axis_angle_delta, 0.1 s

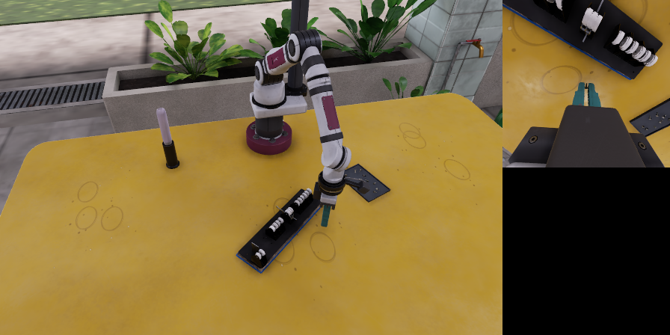R 441 67 44, -1 1 -100, -90 44 2, 6. Camera 1053 -237 860, -73 11 -68, 18 98 -2

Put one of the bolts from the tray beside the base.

position: 2.5 -4.9 0.0; rotation: -0.05 -0.04 -1.00 10.9; gripper: 0.5
